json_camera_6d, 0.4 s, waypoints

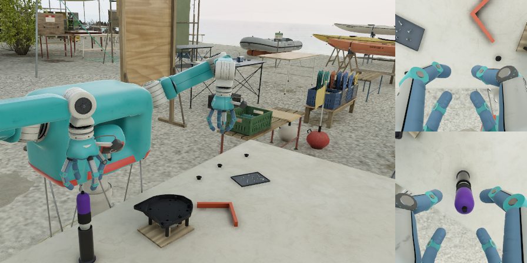R -299 131 903, -3 94 33, -70 21 -69, 65, tips 0 -39 123, 39 0 123, 0 39 123, -39 0 123. L 87 -14 1273, -5 95 32, 13 32 -94, 39, tips 0 26 123, 26 0 123, 0 -26 123, -26 0 123. Base. Camera 675, 5 -95 -32
{"right": {"position": [-0.299, 0.131, 0.903], "rotation": [0.717, 0.250, -0.651, -0.696, 0.211, -0.686], "gripper": 0.065, "thumb": [0.000, -0.039, 0.123], "index": [0.039, 0.000, 0.123], "middle": [0.000, 0.039, 0.123], "ring": [-0.039, 0.000, 0.123]}, "left": {"position": [0.087, -0.014, 1.273], "rotation": [0.991, 0.006, 0.134, 0.125, 0.324, -0.938], "gripper": 0.039, "thumb": [0.000, 0.026, 0.123], "index": [0.026, 0.000, 0.123], "middle": [0.000, -0.026, 0.123], "ring": [-0.026, 0.000, 0.123]}, "base": [0.000, 0.000, 0.000]}

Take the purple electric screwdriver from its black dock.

{"right": {"position": [-0.304, 0.134, 0.899], "rotation": [0.717, 0.255, -0.649, -0.696, 0.195, -0.691], "gripper": 0.066, "thumb": [0.000, -0.040, 0.123], "index": [0.040, 0.000, 0.123], "middle": [0.000, 0.040, 0.123], "ring": [-0.040, 0.000, 0.123]}, "left": {"position": [0.087, -0.014, 1.273], "rotation": [0.991, 0.003, 0.135, 0.127, 0.328, -0.936], "gripper": 0.040, "thumb": [0.000, 0.027, 0.123], "index": [0.026, 0.000, 0.123], "middle": [0.000, -0.027, 0.123], "ring": [-0.027, 0.000, 0.123]}, "base": [0.000, 0.000, 0.000]}
